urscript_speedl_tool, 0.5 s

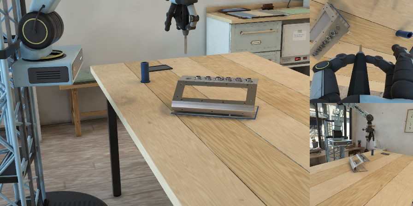R 117 293 1922, -1 100 1, -49 -2 87, 22, tips 0 -26 158, 30 95 177, 0 19 160, -30 95 176. Camera 579, -1 31 95, 100 3 0

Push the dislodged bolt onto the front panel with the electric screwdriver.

speedl(in_tool([-0.028, -0.188, 0.021, 0.02, 0.01, 0.04]), a=5)
rq_move(243)
set_thumb([0.000, 0.000, 0.000])
set_index([0.000, 0.000, 0.000])
set_middle([0.000, 0.000, 0.000])
set_ring([0.000, 0.000, 0.000])
